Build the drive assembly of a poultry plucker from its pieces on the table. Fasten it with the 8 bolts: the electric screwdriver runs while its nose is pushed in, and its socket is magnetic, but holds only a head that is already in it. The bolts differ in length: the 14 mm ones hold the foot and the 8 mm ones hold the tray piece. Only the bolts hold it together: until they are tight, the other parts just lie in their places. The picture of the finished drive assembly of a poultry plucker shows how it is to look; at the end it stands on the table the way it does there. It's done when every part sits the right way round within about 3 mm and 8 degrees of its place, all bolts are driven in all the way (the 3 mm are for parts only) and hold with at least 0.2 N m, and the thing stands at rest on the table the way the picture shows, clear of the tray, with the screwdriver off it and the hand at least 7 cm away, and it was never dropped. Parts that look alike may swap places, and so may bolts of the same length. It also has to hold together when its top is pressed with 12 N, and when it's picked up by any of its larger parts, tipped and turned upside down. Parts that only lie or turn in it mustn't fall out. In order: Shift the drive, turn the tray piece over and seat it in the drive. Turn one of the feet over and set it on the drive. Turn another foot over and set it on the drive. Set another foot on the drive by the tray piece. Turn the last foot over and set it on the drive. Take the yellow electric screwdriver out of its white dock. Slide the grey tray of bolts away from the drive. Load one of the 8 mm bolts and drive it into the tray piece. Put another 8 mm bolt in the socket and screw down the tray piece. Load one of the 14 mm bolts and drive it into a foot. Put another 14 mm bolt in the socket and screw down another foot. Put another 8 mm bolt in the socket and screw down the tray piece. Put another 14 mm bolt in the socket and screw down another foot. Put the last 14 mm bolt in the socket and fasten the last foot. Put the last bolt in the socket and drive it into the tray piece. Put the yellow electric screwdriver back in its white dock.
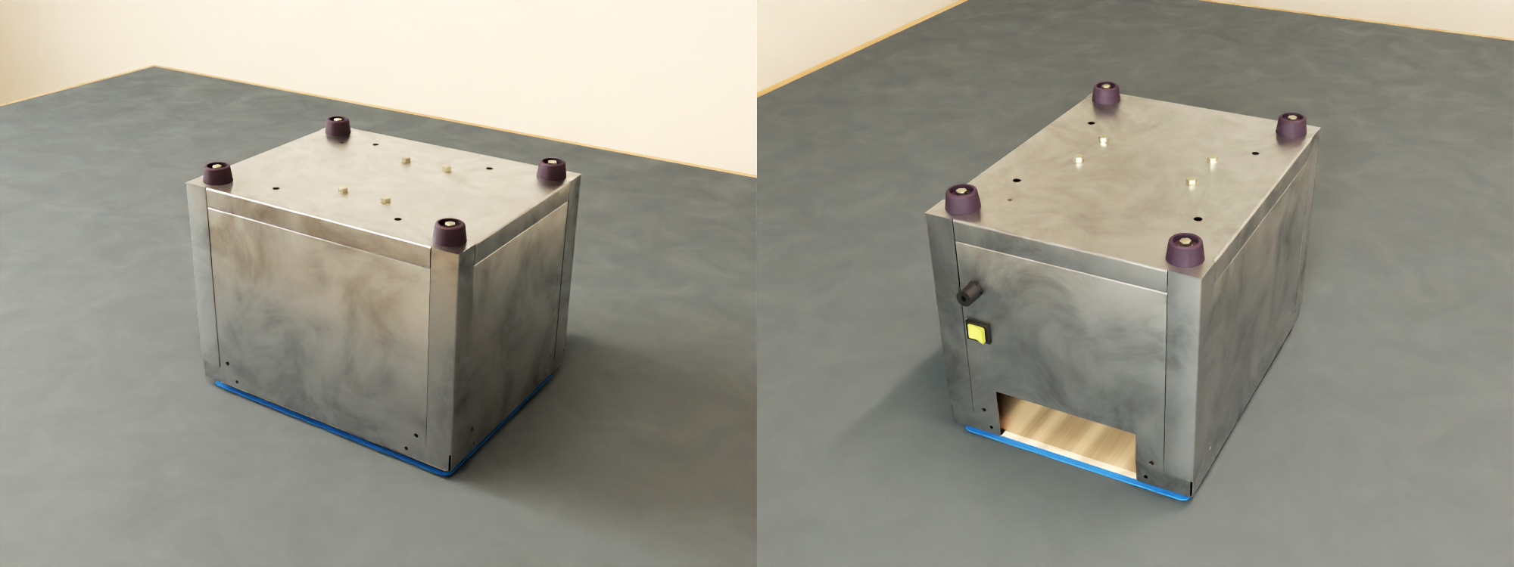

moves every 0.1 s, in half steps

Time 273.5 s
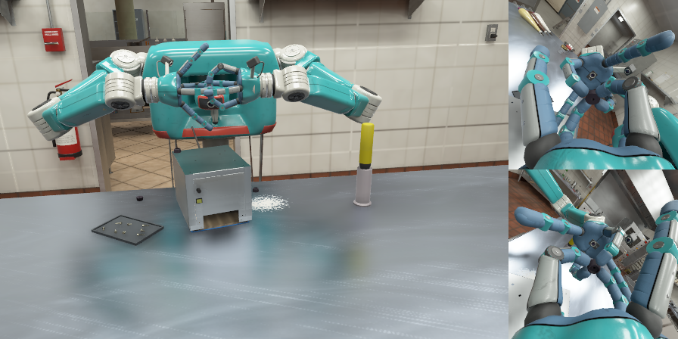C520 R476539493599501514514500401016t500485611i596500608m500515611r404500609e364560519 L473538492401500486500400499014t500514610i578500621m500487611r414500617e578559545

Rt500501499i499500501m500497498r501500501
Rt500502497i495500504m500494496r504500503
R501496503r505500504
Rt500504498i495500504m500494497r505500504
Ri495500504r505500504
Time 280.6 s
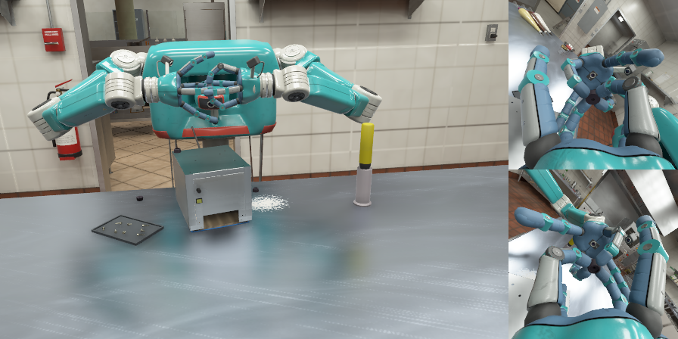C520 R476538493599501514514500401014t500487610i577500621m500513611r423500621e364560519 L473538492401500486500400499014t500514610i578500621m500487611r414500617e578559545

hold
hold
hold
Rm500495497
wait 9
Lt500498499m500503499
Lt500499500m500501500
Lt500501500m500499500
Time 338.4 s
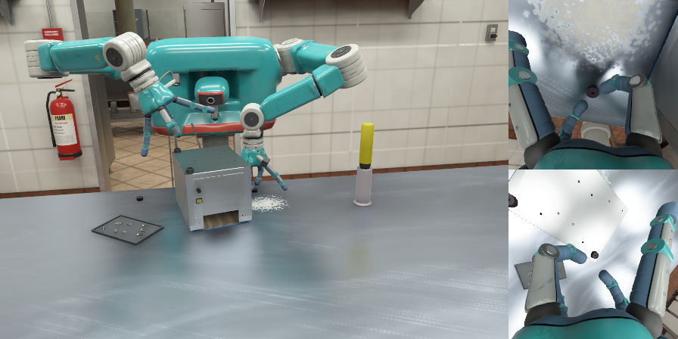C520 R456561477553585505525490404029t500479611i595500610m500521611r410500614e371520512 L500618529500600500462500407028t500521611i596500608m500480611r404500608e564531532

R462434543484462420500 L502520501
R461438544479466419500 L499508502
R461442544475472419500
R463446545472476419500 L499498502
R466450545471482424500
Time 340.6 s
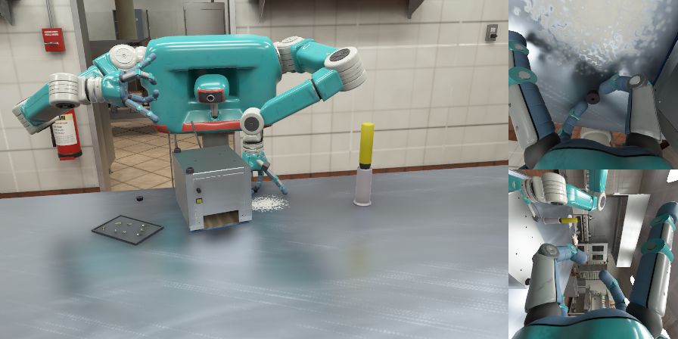C520 R443537494599500514510430429029t500479611i595500610m500521611r410500614e343560537 L500620529500600500462500407028t500521611i596500608m500480611r404500608e563533532

hold
hold
hold
hold
hold
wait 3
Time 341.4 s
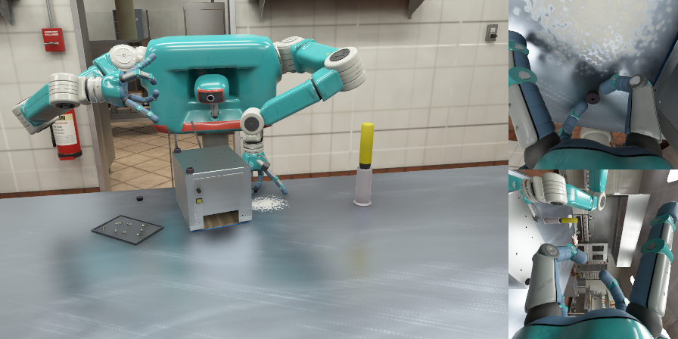C520 R443537494599500514510430429029t500479611i595500610m500521611r410500614e343560537 L500620529500600500462500407028t500521611i596500608m500480611r404500608e563533532

hold
hold
hold
hold
hold
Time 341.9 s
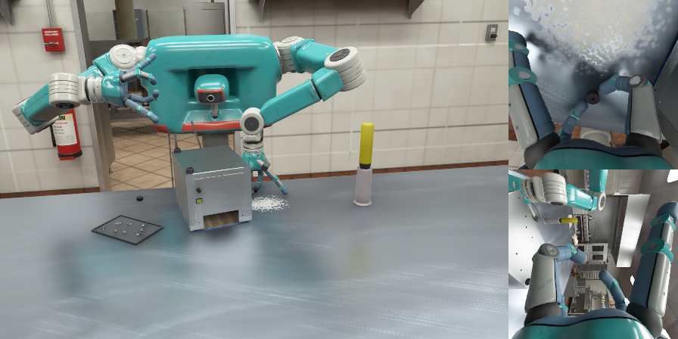C520 R443537494599500514510430429029t500479611i595500610m500521611r410500614e343560537 L500620529500600500462500407028t500521611i596500608m500480611r404500608e563533532

hold
hold
L499498502
Lt500494500m500505500
L501498503
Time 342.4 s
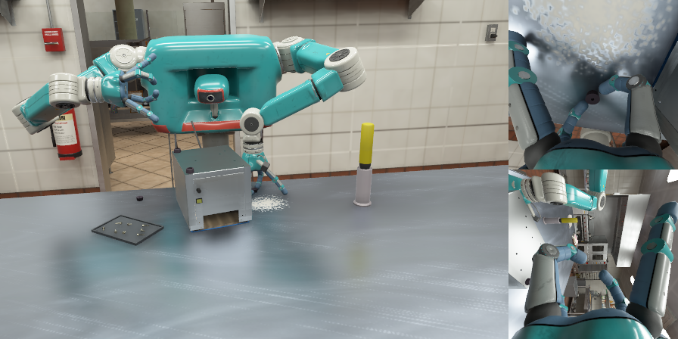C520 R443537494599500514510430429029t500479611i595500610m500521611r410500614e343560537 L500620529500600500462500407023t500518611i596500608m500481611r404500608e563533532

Lm500505500
Lt500496500m500505500
Lt500499499m500503498r501500501
Lt500497497i498500502m500506496r504500504
Li496500503r505500504
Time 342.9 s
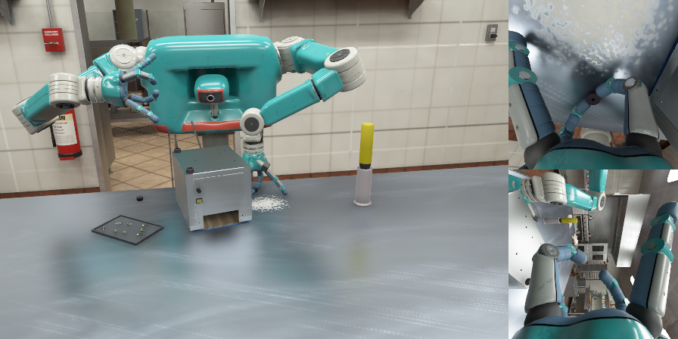C520 R443537494599500514510430429029t500479611i595500610m500521611r410500614e343560537 L500621529500600500462500407015t500515611i596500608m500486611r404500609e563533532

Lt500496498i495500504r505500504
Lt500497499i495500504m500505498r505500504
Li495500504r505500504
L502492501i495500504r505500504
L501482503i494500504r505500504
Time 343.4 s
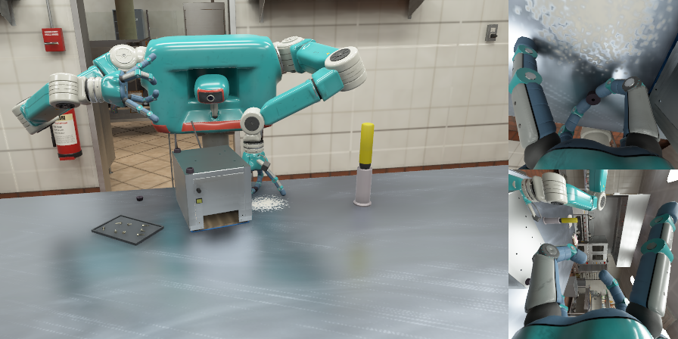C520 R443537494599500514510430429029t500479611i595500610m500521611r410500614e343560537 L500620529500600500462500407014t500514611i588500614m500486611r411500615e563533532

L499474502t500496498i494500504r506500504
L497470501i494500503
L499474502i495500503r502500501
Lt500497498i496500503r502500501
Li497500502r503500502
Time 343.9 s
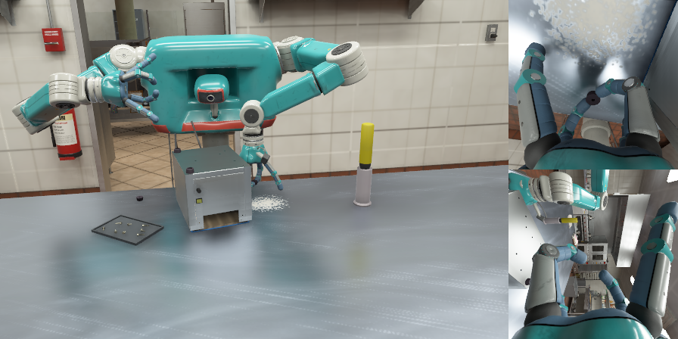C520 R443537494599500514510430429029t500479611i595500610m500521611r410500614e343560537 L500615529500600500462500407014t500514611i581500619m500486611r416500618e564529532

L499496502i496500502r504500502
Li496500502
hold
Lr502500501
Lr503500501
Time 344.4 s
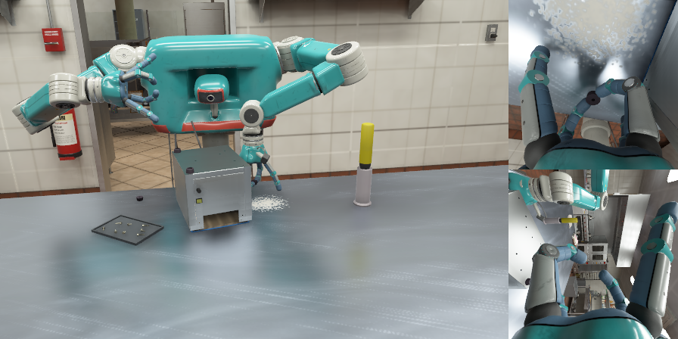C520 R443537494599500514510430429029t500479611i595500610m500521611r410500614e343560537 L499615529500600500462500407014t500514611i577500621m500486611r420500620e564529532

hold
hold
hold
hold
hold
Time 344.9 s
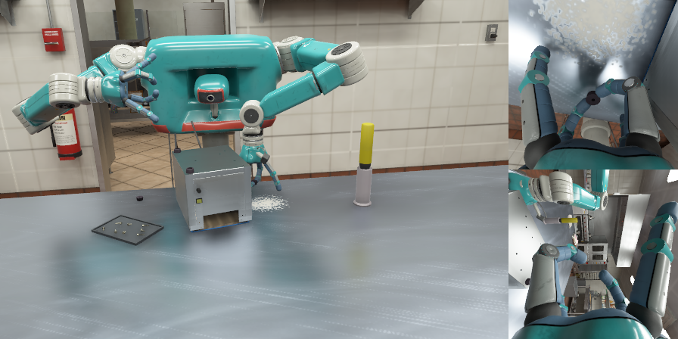C520 R443537494599500514510430429029t500479611i595500610m500521611r410500614e343560537 L499615529500600500462500407014t500514611i577500621m500486611r423500621e564529532

hold
hold
hold
hold
hold
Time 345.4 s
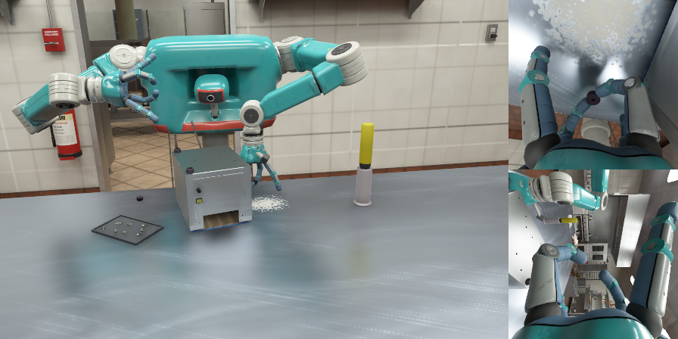C520 R443537494599500514510430429029t500479611i595500610m500521611r410500614e343560537 L499615529500600500462500407014t500514611i577500621m500486611r423500621e564529532

hold
hold
hold
hold
hold
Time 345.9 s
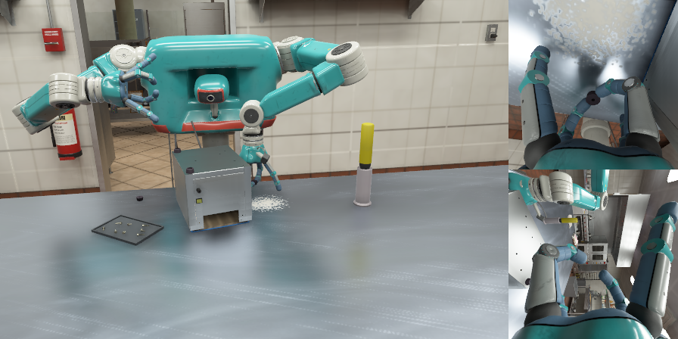C520 R443537494599500514510430429029t500479611i595500610m500521611r410500614e343560537 L499615529500600500462500407014t500514611i577500621m500486611r423500621e564529532

hold
hold
hold
hold
Lm500506497
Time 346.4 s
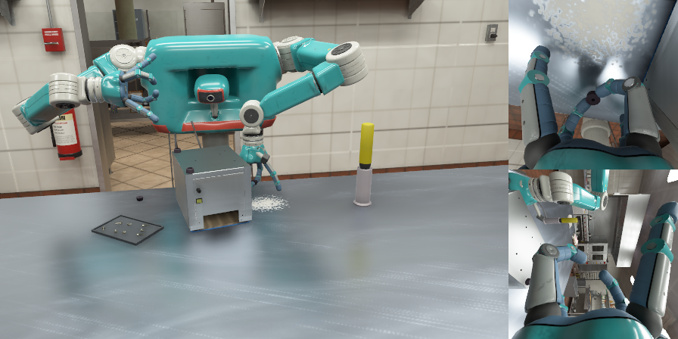C520 R443537494599500514510430429029t500479611i595500610m500521611r410500614e343560537 L499615529500600500462500407014t500514611i577500621m500486611r423500621e564529532

hold
hold
hold
hold
hold
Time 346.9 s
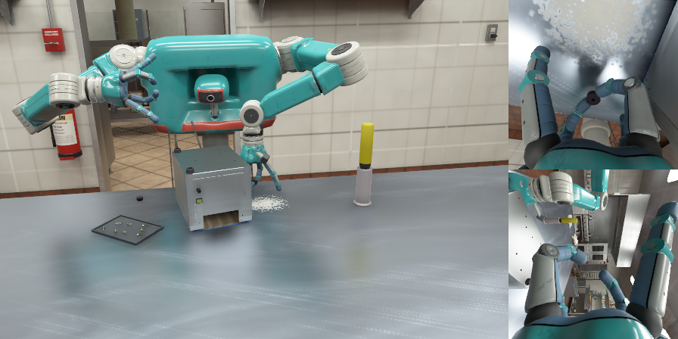C520 R443537494599500514510430429029t500479611i595500610m500521611r410500614e343560537 L499615529500600500462500407014t500514611i577500621m500486611r423500621e564529532

hold
hold
hold
hold
hold
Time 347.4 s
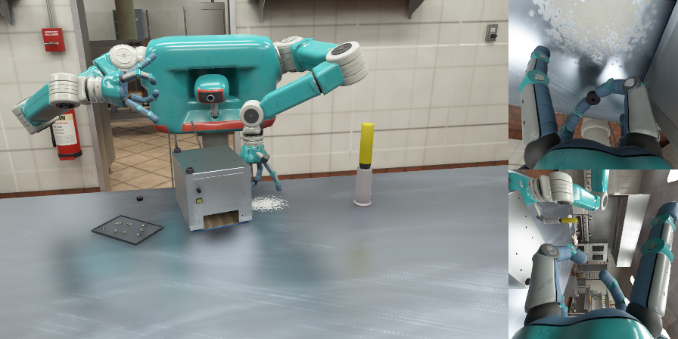C520 R443537494599500514510430429029t500479611i595500610m500521611r410500614e343560537 L499615529500600500462500407014t500514611i577500621m500486611r423500621e564529532

hold
hold
hold
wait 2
R502496501494500499500 L500490500500500504500
R509496501482500496500 L502478501498500511500
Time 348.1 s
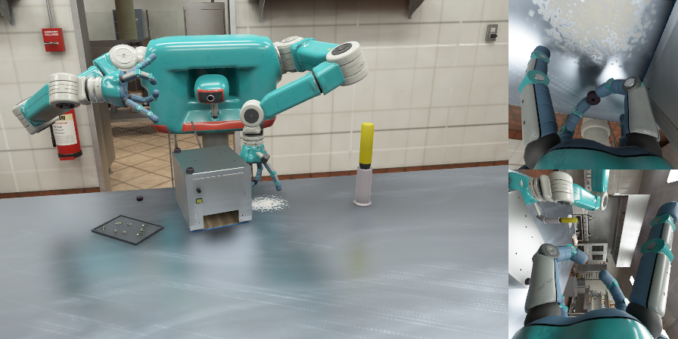C520 R443537494599499514510429430029t500479611i595500610m500521611r410500614e343560537 L499614529499600500462499407014t500514611i577500621m500486611r423500621e565529533

R522496499462500493500 L503456502497498520500
R536494499435500491500 L502428504496500530500
R548492499416500488500e544526478 L504408505494500541500
R552492499408500486500 L504398505493500545500
R550492498406500485500 L503394502494500548500
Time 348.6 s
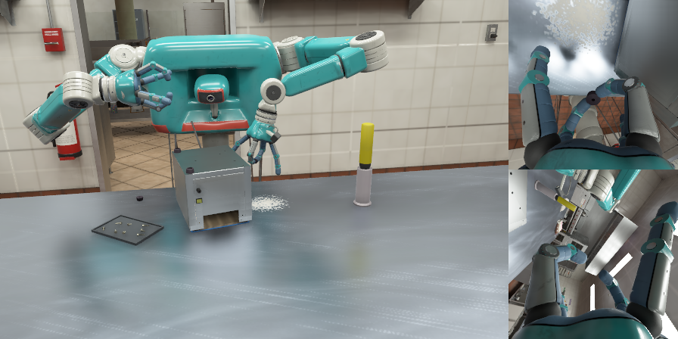C520 R452537493599500515503403476029t500479611i595500610m500521611r410500614e354567532 L500598529473596496465486407014t500514611i577500621m500486611r423500621e583521544

R547496496408502486500e553526483 L500396496493500550500e573472575
R540500496418502488500 L492404486491500549500
R529502499440500491500 L481412470491500549500
R517500499464500494500 L471420456493500550500
R507498500483500497500 L461426445493500550500
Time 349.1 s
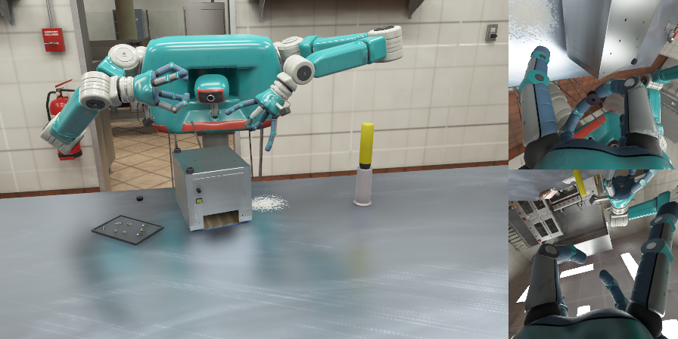C520 R463537492599500515493412547029t500479611i595500610m500521611r410500614e365573529 L495570523430571490477465409014t500514611i577500621m500486611r423500621e597519558

L456430442493500550500
L456432438493500550500
L457432436491500549500
L455430435491500549500
L454432437492500547500
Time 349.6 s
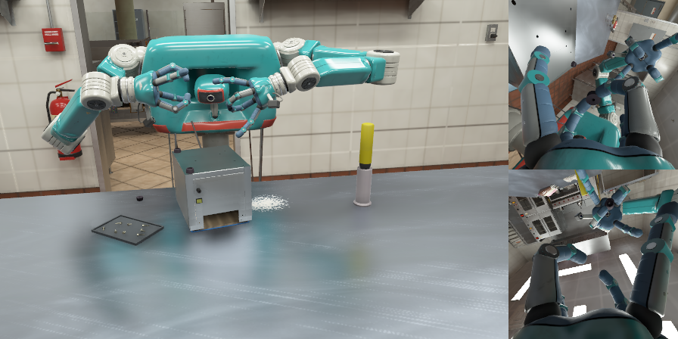C520 R463537492599500515492413549029t500479611i595500610m500521611r410500614e365573529 L482551506406532487496453412014t500514611i577500621m500486611r423500621e592536553

L454436441493500545500
L460444450494500541500
L470458465496498530500
L482474480497498520500
L491486492
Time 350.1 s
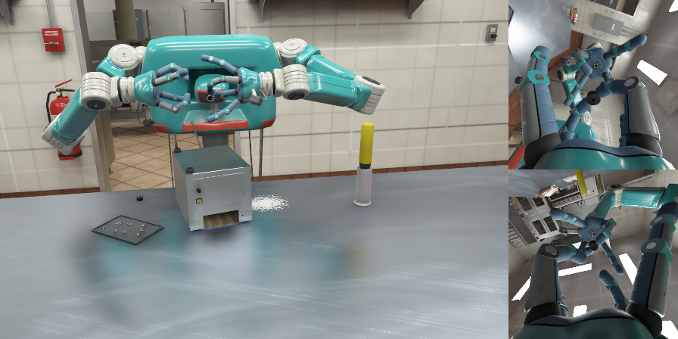C520 R463537492599499515492413548029t500479611i595500610m500521611r410500614e365573529 L473538494401501486512451414014t500514611i577500621m500486611r423500621e580554547

hold
hold
hold
hold
hold
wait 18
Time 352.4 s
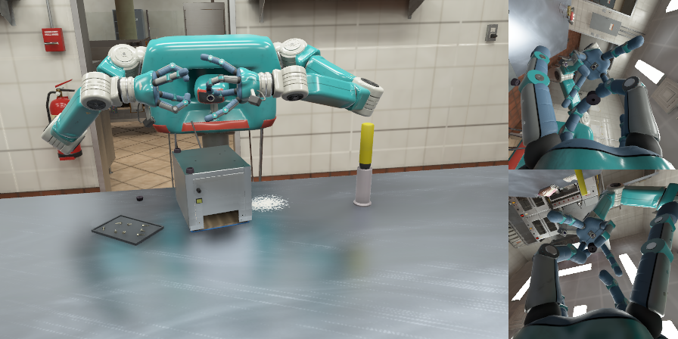C520 R463537492599499515492413549029t500479611i595500610m500521611r410500614e365573529 L473538493401500486513451414014t500514611i577500621m500486611r423500621e579554546

hold
hold
hold
hold
hold
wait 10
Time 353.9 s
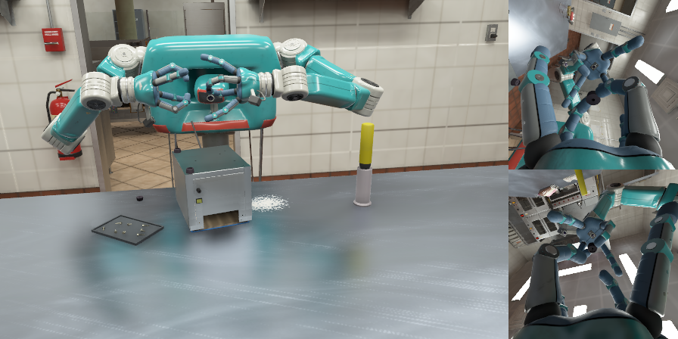C520 R463537492599499515492413549029t500479611i595500610m500521611r410500614e365573529 L473538493401500486513451414014t500514611i577500621m500486611r423500621e579554546

hold
hold
hold
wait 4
R503496502
R515498502
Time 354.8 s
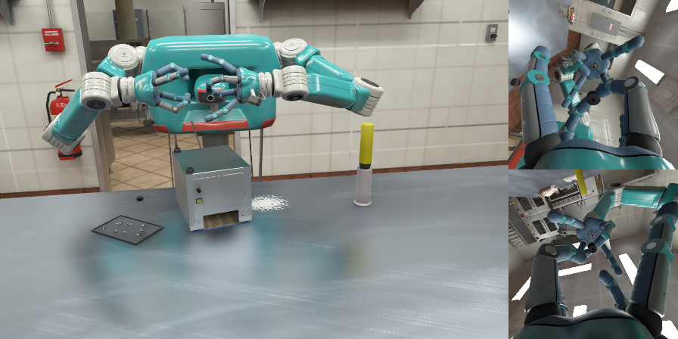C520 R463537492599499515492413549029t500479611i595500610m500521611r410500614e365573529 L473538493401500486513451414014t500514611i577500621m500486611r423500621e579554546

R527498505
R536500506
R538500507501502498500e518500490
R534500506
R526498507
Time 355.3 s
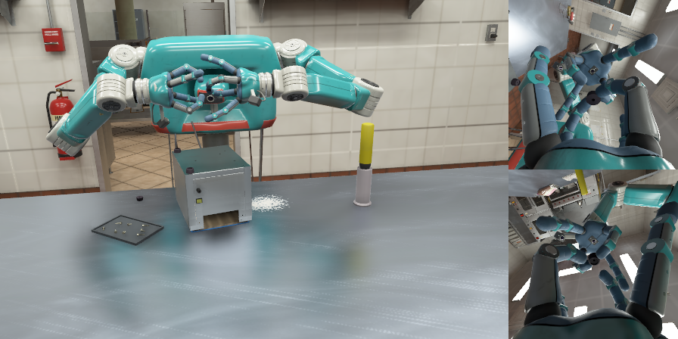C520 R472538493599499514492413548029t500479611i595500610m500521611r410500614e370573526 L473538493401500486513451414014t500514611i577500621m500486611r423500621e579554546

R520496505
R514496504
R506496501
R502496501
hold
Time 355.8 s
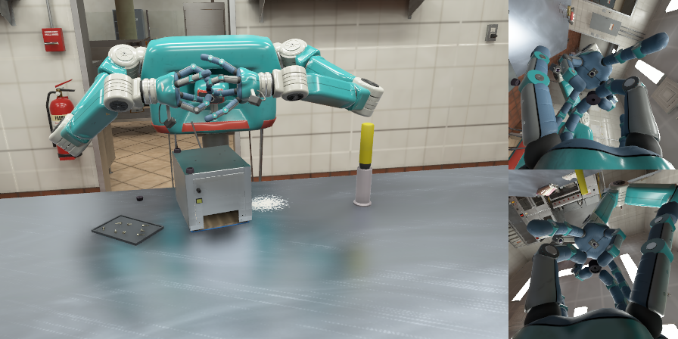C520 R475538493599499514492413548029t500479611i595500610m500521611r410500614e372573525 L473538493401500486513451414014t500514611i577500621m500486611r423500621e579554546

Rt500505500i502500498m500495500r494500495
hold
hold
Rt500504500m500495500r497500497
Ri502500498m500497500
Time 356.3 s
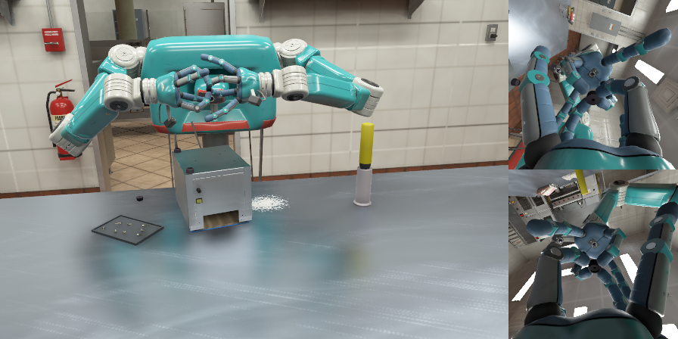C520 R475538493599499514492413548018t500485611i594500610m500516611r405500610e372573525 L473538493401500486513451414014t500514611i577500621m500486611r423500621e579554546

Rm500499500
Rt500500499i501500499m500497498r499500499
Rt500501498i498500501m500494496r501500501
Ri496500503r504500503
Rt500502499i495500504m500493497r505500504
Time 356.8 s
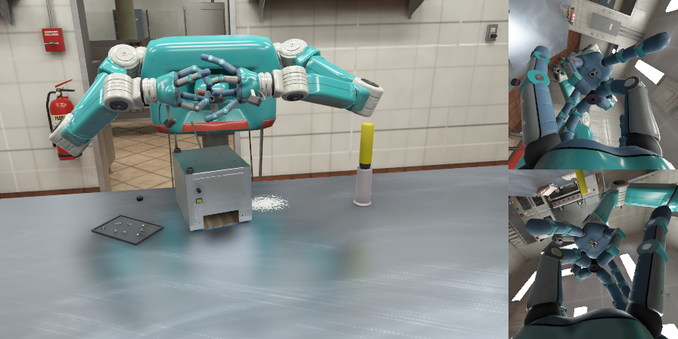C520 R475538493599499514492413548015t500486610i589500615m500514611r409500613e372573525 L473538493401500486513451414014t500514611i577500621m500486611r423500621e579554546

Ri497500502m500494497r505500504
Ri498500501r505500503
Rt500503499r503500502
hold
Rm500494497r504500502
Ri503500498r504500502
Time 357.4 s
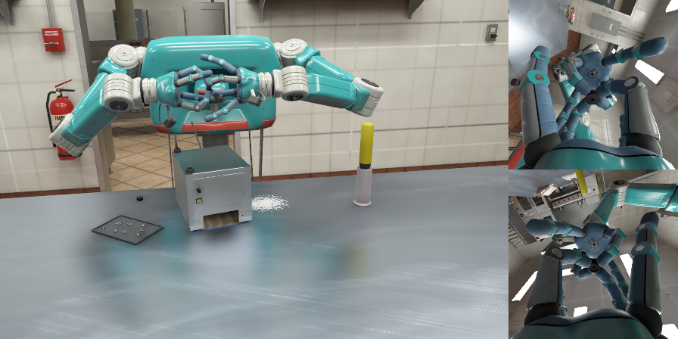C520 R475538493599499514492413548014t500487610i582500619m500514611r414500617e372573525 L473538493401500486513451414014t500514611i577500621m500487611r423500621e579554546

Rr504500502
Rr504500502
Rr504500502
Rr504500502
hold
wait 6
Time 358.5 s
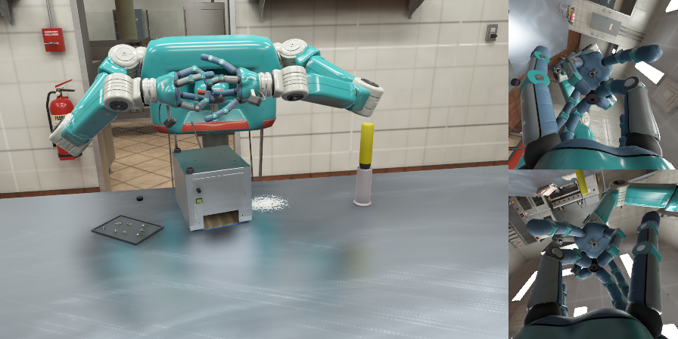C520 R475538493599499514492413548013t500487610i583500619m500514611r422500621e372573525 L473538493401500486513451414014t500514611i577500621m500487611r423500621e579554546

hold
hold
hold
hold
hold
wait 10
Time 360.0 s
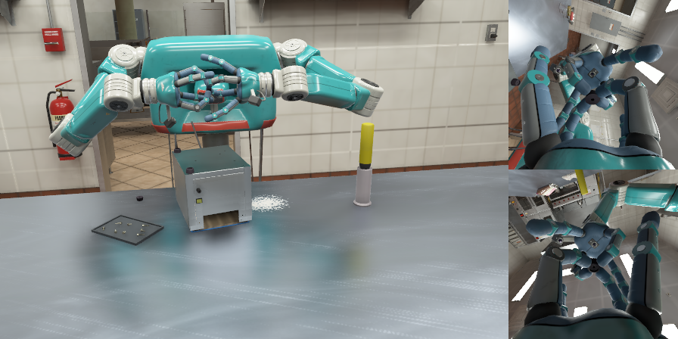C520 R475538493599499514492413548013t500487610i583500619m500514611r422500621e372573525 L473538493401500486513451414014t500514611i577500621m500487611r423500621e579554546

hold
hold
hold
hold
hold
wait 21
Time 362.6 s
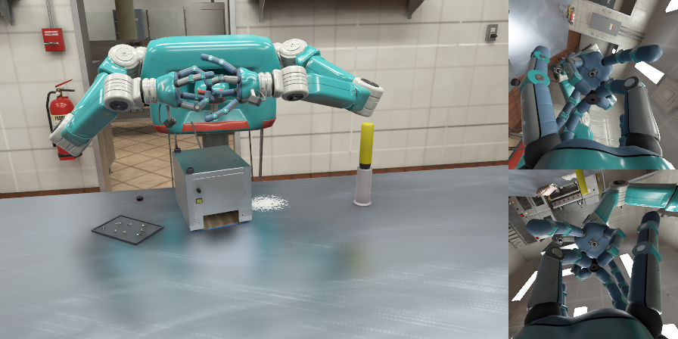C520 R475538493599499514492413548013t500487610i583500619m500514611r422500621e372573525 L473538493401500486513451414014t500514611i577500621m500487611r423500621e579554546

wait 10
Lt500498499m500503498
Lt500499500m500501500
Lt500501500m500499500
Lt500503500m500497500
Lt500504500m500496500
Lt500506500i504500498m500494500r496500498
Rt500503498m500495497 Lt500504500i511500494r490500495
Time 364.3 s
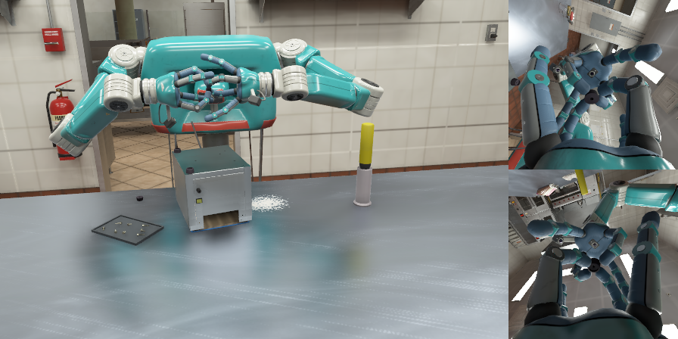C520 R475538493599499514492413548013t500487610i583500619m500513611r422500621e372573525 L473538493401500486513451414022t500518611i578500621m500482611r423500621e579554546

Li513500492m500497500r488500493
Li512500492r489500493
Li510500493r490500492
L501496503r492500494
Li504500496
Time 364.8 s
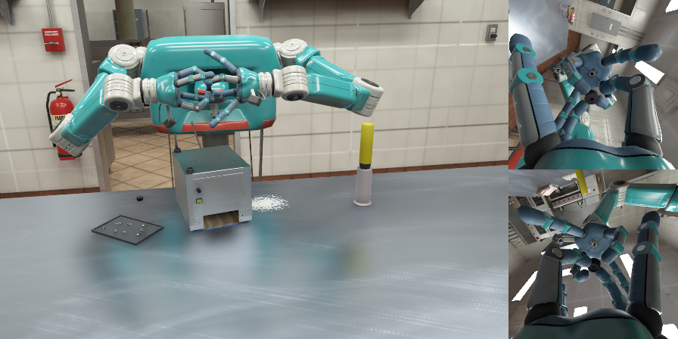C520 R475538493599499514492413548013t500487610i583500619m500513611r422500621e372573525 L473538493401500486513451414027t500521611i594500611m500480611r407500611e579554546

R497496501 L507496504i502500498r497500498
R490494501 L520496505r499500499
R486498503498500503500 L539496510497500501500
R482506510496500514500 L558494519491500499500
R486516519492500528500 L573492526483500497500r498500498
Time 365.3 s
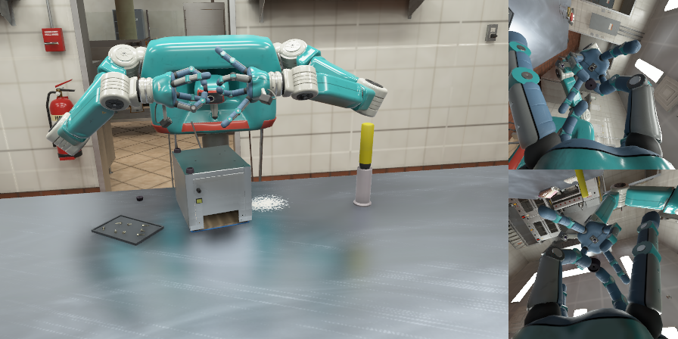C520 R473539494599503514496413549013t500487610i583500619m500513611r422500621e369571526 L481538495401500485513448415027t500521611i596500609m500480611r405500610e585555551

R496526533489500545500 L579494532473502495500
R506536544487500560500 L575498531470502496500
R511542547486500569500 L557500526473500498500
R515546549487500572500 L535500519482500498500r498500498
R516550547486498573500t500504498 L515498509
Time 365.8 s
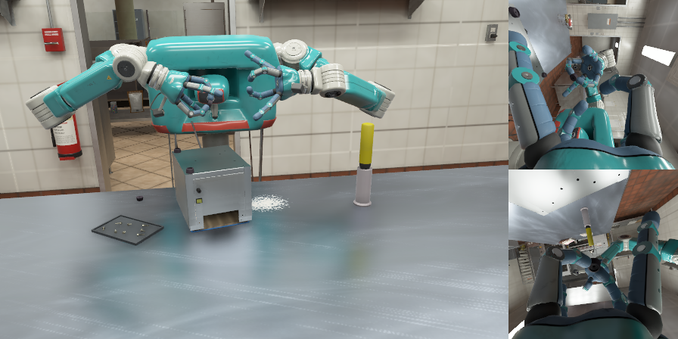C520 R474551504582556511540429558013t500487610i583500619m500513611r422500621e366549517 L498538502401500485511430429027t500521611i596500609m500480611r405500610e593559564

R517552545486498573500
R518552544486498573500
R519552542486496573500
R519554542486496573500
R515554540487498567500 L499496502498500499500
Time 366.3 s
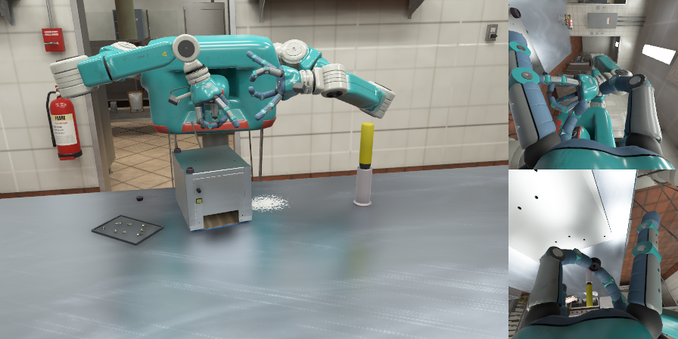C520 R478568515527596503572478566013t500488610i583500619m500513611r422500621e392530507 L498538502401500486511430429027t500521611i596500609m500480611r405500610e594560564

R512552533490498555500
R509548524494498541500e584486509
R506540513497498524500
R503530507498500511500
R500518504
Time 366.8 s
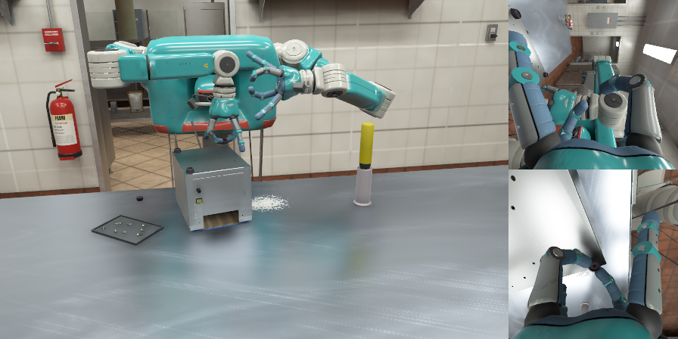C520 R479581520494600497574506567012t500488610i583500619m500513611r422500621e411527509 L498538502401500486510429430027t500521611i596500609m500480611r405500610e594559564

R499508502
Rm500495498 L501496503
hold
hold
Rm500494497
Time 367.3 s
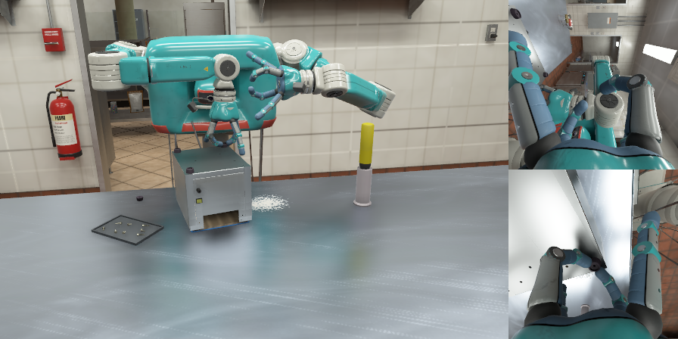C520 R479582520495600497574506567013t500488610i583500619m500513611r422500621e411528509 L498538502401500486510429430027t500521611i596500609m500480611r405500610e594559564

Rt500504497
hold
hold
hold
hold
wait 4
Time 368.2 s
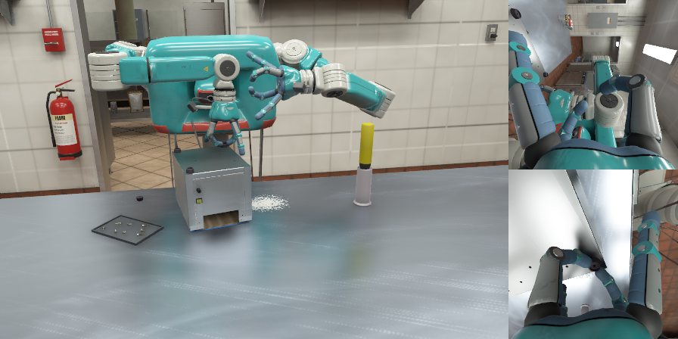C520 R479582520495600497574506567012t500488610i584500618m500513611r422500621e411528509 L498538502401500486510429430027t500521611i596500609m500480611r405500610e594559564

hold
hold
hold
hold
hold
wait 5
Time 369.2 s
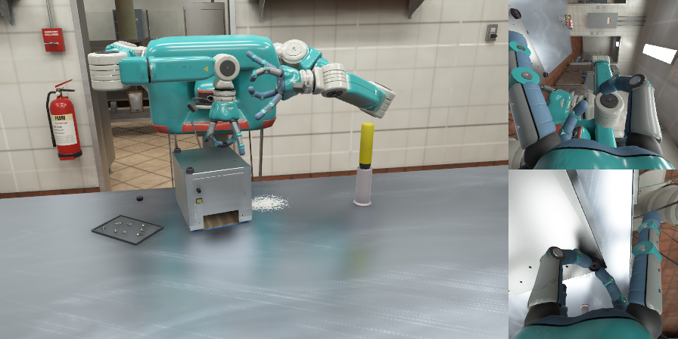C520 R479582520495600497574506567012t500488610i584500618m500513611r422500621e411528509 L498538502401500486510429430027t500521611i596500609m500480611r405500610e594559564

hold
hold
hold
hold
hold
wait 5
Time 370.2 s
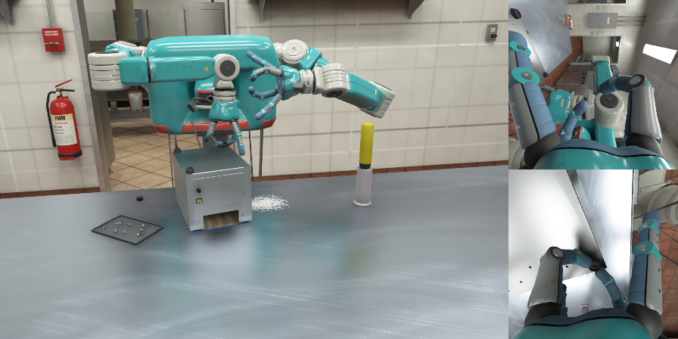C520 R479582520495600497574506567012t500488610i584500618m500513611r422500621e411528509 L498538502401500486510429430027t500521611i596500609m500480611r405500610e594559564

hold
hold
hold
hold
hold
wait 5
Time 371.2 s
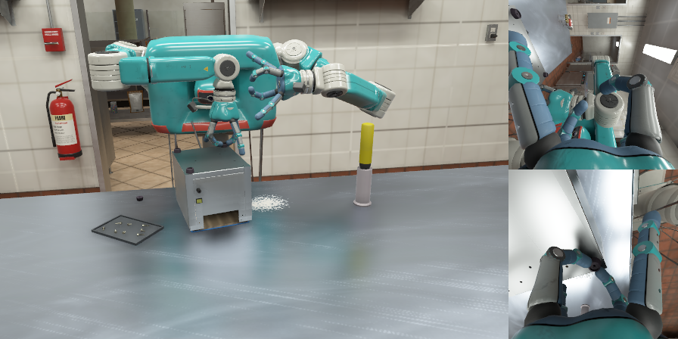C520 R479582520495600497574506567012t500488610i584500618m500513611r422500621e411528509 L498538502401500486510429430027t500521611i596500609m500480611r405500610e594559564

R501496503502500501500
R501494503502500504500
hold
R500498500501500503500
R500500500t500503498
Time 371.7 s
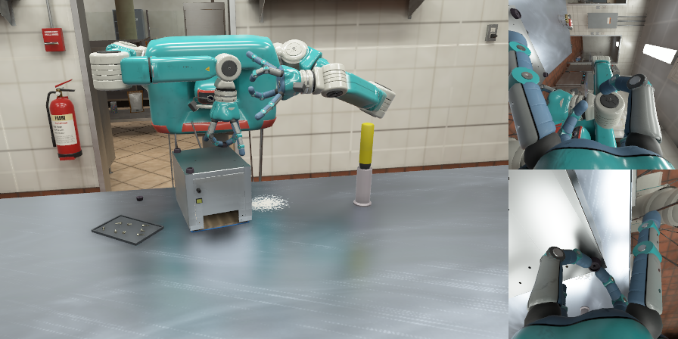C520 R479582520492600499574507567012t500488610i584500618m500513611r422500621e412528509 L498538502401500486510429430027t500521611i596500609m500480611r405500610e594559564

hold
hold
hold
hold
hold
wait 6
